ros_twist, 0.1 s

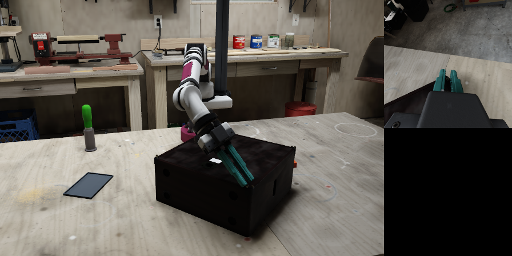R 670 -85 165, 61 42 -68, 25 -91 -34, 10. Camera 1333 -389 553, -91 24 -34, 26 97 0

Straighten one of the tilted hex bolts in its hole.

twist: {linear: {x: 0.003, y: 0.005, z: -0.003}, angular: {x: -0.15, y: 0.22, z: 0.03}}
gripper: {position: 0.010}
